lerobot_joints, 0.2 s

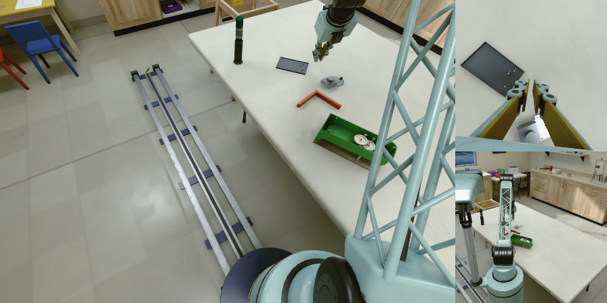R joints 9 45 93 -8 17 -14, 993 -176 76, 41 -11 -90, 16 -97 19, 11. Torso joints 7. Base. Head 2 57. Camera 50 213 664, 55 2 -84, 4 -100 0
{"j1.pos": 9.4, "j2.pos": 45.0, "j3.pos": 93.3, "j4.pos": -7.6, "j5.pos": 17.3, "j6.pos": -14.3, "grip.pos": 6, "t1.pos": 7.0, "forward.pos": 0.0, "left.pos": 0.0, "turn_left.pos": 0.0, "pan.pos": 2.5, "tilt.pos": 56.6}

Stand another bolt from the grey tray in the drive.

{"j1.pos": 9.0, "j2.pos": 43.8, "j3.pos": 102.0, "j4.pos": -7.4, "j5.pos": -1.4, "j6.pos": -7.7, "grip.pos": 6, "t1.pos": 6.9, "forward.pos": 0.0, "left.pos": 0.0, "turn_left.pos": 0.0, "pan.pos": 2.5, "tilt.pos": 56.6}
